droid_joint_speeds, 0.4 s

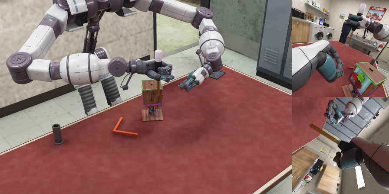R joints 84 57 -69 113 60 -4 -75, 795 -98 387, 97 26 -2, -26 97 -1, 0, tips 47 75 129, 29 48 84, 8 48 83. L joints 80 53 -76 95 143 -41 -28, 660 79 192, -42 -71 -57, -75 62 -22, 0, tips 25 -50 133, 28 -65 136, 9 -54 86. Torso joints 484. Base. Camera 1909 -1136 1180, -67 53 -51, 63 78 -2

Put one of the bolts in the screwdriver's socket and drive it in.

[0.00, 0.00, 0.00, 0.00, 0.00, 0.00, 0.00, 1.00, 0.000, 0.000, 0.000, 0.000, 0.000, 0.000, 0.000, 0.000, 0.000, -0.35, -0.30, 0.29, -0.12, -0.08, 0.25, 0.50, 1.00, 0.000, 0.000, 0.000, 0.000, 0.000, 0.000, 0.000, 0.000, 0.000, -0.001, 0.000, 0.000, 0.000]
